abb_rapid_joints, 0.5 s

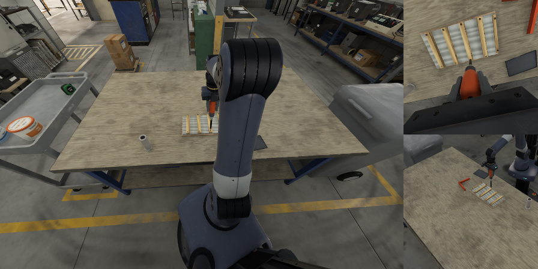R joints 20 27 82 0 74 -2, 471 -153 207, -4 1 -100, -31 -95 0, 34. Torso joints 430. Base. Camera 9 122 688, 55 -25 -80, -42 -91 0
MoveAbsJ [20.4,26.7,81.5,-0.1,73.9,-2.1], vmax, fine, tool0;
g_MoveTo 34.0;
Set_torso [430.0];
Set_base [0.0,0.0,0.0];

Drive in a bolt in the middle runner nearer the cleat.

MoveAbsJ [20.2,26.7,83.1,-0.1,72.3,-2.0], vmax, fine, tool0;
g_MoveTo 24.3;
Set_base [-0.1,0.0,0.0];
